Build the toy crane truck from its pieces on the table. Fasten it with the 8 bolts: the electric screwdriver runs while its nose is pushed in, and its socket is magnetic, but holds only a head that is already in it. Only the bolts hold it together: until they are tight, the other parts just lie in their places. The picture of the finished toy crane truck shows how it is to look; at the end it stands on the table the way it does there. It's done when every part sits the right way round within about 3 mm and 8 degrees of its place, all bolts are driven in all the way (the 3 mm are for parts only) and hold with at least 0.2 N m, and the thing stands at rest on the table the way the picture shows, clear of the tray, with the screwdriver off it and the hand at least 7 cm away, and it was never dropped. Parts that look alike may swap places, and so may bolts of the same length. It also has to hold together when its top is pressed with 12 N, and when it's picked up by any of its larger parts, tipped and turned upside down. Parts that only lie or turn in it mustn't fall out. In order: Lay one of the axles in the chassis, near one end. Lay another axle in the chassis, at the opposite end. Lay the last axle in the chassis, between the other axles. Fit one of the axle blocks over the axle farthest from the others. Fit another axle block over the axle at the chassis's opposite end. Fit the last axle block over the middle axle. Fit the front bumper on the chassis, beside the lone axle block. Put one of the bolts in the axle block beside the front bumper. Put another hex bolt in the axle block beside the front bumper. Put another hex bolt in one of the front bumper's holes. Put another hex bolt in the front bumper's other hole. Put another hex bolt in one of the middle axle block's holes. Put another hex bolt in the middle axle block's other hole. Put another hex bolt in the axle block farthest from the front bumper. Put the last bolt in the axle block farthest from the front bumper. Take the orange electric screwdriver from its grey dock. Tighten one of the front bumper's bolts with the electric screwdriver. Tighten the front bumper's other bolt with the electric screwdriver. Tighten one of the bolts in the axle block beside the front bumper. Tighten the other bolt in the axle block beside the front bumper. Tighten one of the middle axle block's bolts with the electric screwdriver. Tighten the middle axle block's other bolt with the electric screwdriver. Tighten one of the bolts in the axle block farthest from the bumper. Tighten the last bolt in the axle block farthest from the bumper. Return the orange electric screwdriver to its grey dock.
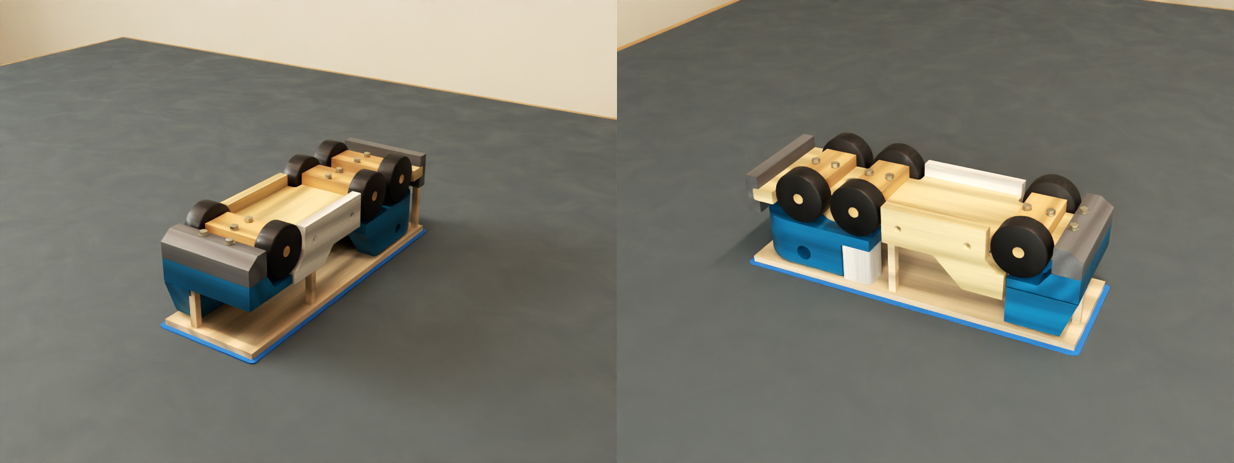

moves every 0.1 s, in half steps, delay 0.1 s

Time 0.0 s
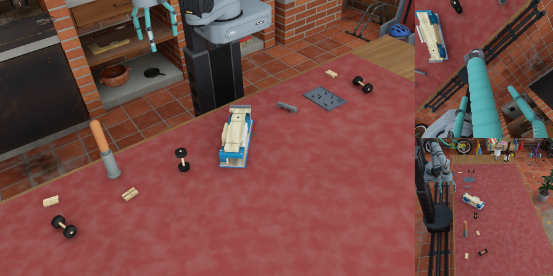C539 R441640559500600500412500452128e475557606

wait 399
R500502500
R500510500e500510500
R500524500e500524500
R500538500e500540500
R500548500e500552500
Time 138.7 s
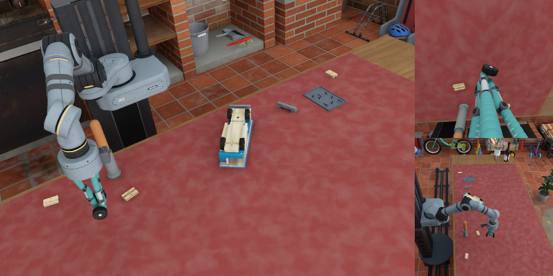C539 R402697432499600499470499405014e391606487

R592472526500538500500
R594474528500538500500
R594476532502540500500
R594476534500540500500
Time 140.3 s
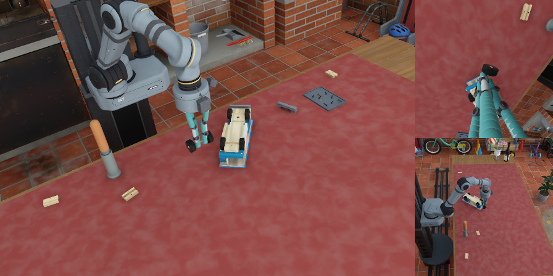C539 R474687478500600500400500498014e430596513

R550516586500538500500
R550516588500538500500
R550516588500538500500
R550516590502538500500
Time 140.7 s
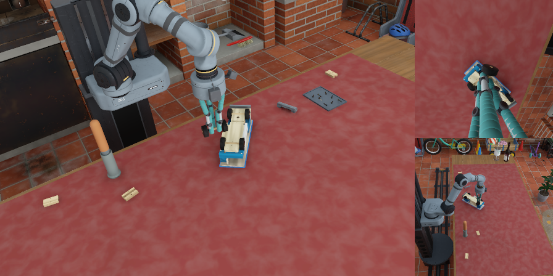C539 R485691497499600500404500527014e437594522

R550516590502538498500
R552516588500538498500
R548518580500536500500
R542524570500532500500
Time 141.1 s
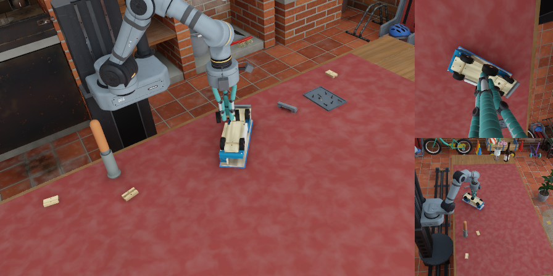C539 R496695516500600500416500553014e446595531

R528532546502520500500
R510536518500508498500
R500526502
R500510498
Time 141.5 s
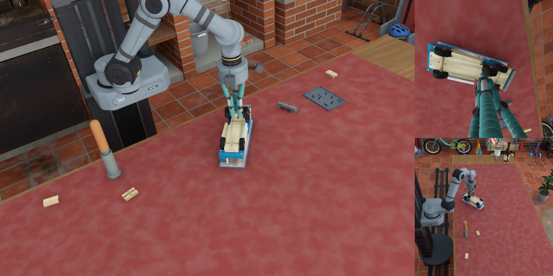C539 R503701527499600500425500566014e453597535

hold
hold
hold
hold
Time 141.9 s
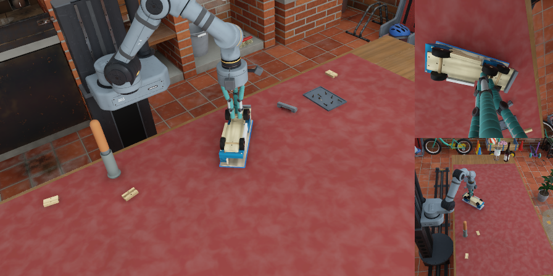C539 R503703527500600500425500566014e453598535

hold
hold
hold
hold
R500500500500502500500
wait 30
R498502500502500502500
